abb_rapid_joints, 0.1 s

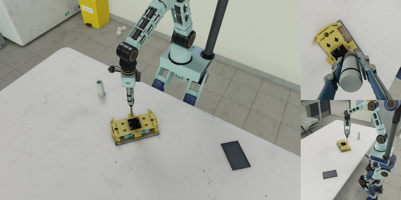R joints 3 20 -3 99 2 61 53, 504 -43 960, 0 2 -100, -87 -50 -1, 34. Torso joints 279. Base. Camera 1087 396 1830, -55 -31 -77, -52 85 3
MoveAbsJ [3.4,19.9,-2.8,99.4,2.2,60.6,52.8], vmax, fine, tool0;
g_MoveTo 34.3;
Set_torso [278.8];
Set_base [0.0,0.0,0.0];

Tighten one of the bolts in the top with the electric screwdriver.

MoveAbsJ [3.0,20.2,-3.0,99.8,1.4,60.0,53.5], vmax, fine, tool0;
g_MoveTo 19.8;
Set_base [-0.1,0.1,0.0];
